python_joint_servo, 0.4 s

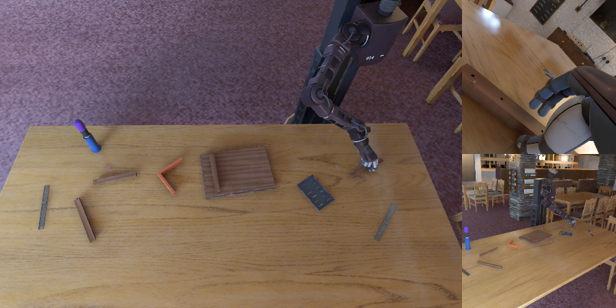R joints 64 50 -106 104 -7 -45 97, 527 -147 20, 31 7 -95, 93 20 32, 31, tips 13 16 104, 20 60 106, 5 61 106, -9 34 55, -18 33 50. Torso joints 646. Base. Camera 970 -966 1180, -50 16 -85, 28 96 2
arm.servo_j([1.122, 0.867, -1.851, 1.820, -0.116, -0.779, 1.701])
arm.gripper.move(0.031)
arm.move_thumb(0.013, 0.016, 0.104)
arm.move_index(0.020, 0.060, 0.106)
arm.move_middle(0.005, 0.061, 0.106)
arm.move_ring(-0.009, 0.034, 0.055)
arm.move_little(-0.018, 0.033, 0.050)
torso.move(0.646)
base.move(0.000, 0.000, 0.000)

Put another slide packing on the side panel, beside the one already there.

arm.servo_j([1.117, 0.864, -1.849, 1.816, -0.124, -0.780, 1.705])
arm.gripper.move(0.017)
arm.move_thumb(0.013, 0.022, 0.104)
arm.move_index(0.020, 0.051, 0.106)
arm.move_middle(0.005, 0.051, 0.106)
arm.move_ring(-0.009, 0.033, 0.055)
arm.move_little(-0.018, 0.033, 0.049)
